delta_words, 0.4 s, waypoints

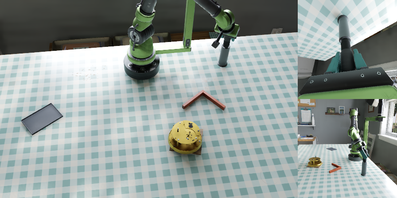R 352 1051 1264, 26 82 51, -89 1 45, 39. Camera 1974, 0 76 65, 100 0 0

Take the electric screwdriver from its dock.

R up 20 close 10
